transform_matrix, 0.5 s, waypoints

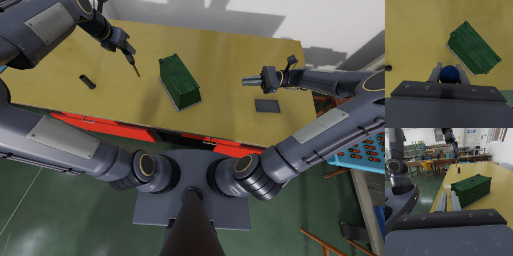R 451 -211 1028, 0 99 -15, 100 0 0, 10. L 531 298 1099, 48 -12 -87, -26 -97 -1, 35. Base. Camera 30 1 1469, 39 2 -92, 5 -100 0
right matrix: -0.001 1.000 0.000 0.451 0.155 0.000 0.988 -0.211 0.988 0.001 -0.155 1.028; gripper: 0.010
left matrix: 0.841 -0.257 0.475 0.531 -0.228 -0.966 -0.120 0.298 0.490 -0.008 -0.872 1.099; gripper: 0.035
base: 0.000 0.000 0.000

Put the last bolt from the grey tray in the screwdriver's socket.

right matrix: -0.002 1.000 0.001 0.452 0.154 0.000 0.988 -0.210 0.988 0.002 -0.154 1.028
left matrix: 0.841 -0.257 0.475 0.532 -0.227 -0.966 -0.121 0.299 0.490 -0.007 -0.872 1.099; gripper: 0.000
base: 0.018 0.078 0.068
